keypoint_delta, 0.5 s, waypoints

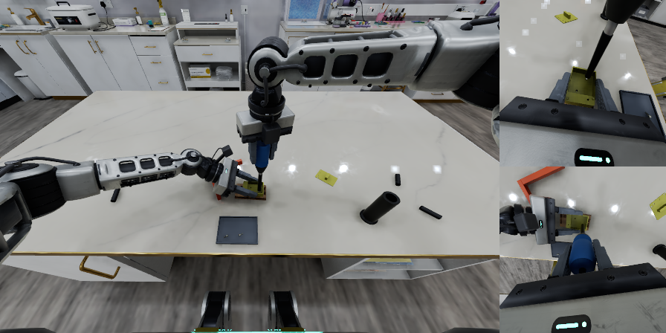R 31 295 302, 0 100 0, 95 0 31, 37. L 12 445 313, 87 50 -6, -7 0 -100, 46. Base. Head 0 48. Camera 1237, 0 74 67, 100 0 0

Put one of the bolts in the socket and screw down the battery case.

R501504501509499502490499496 L501506500501500510499500490 B500500500 E500500
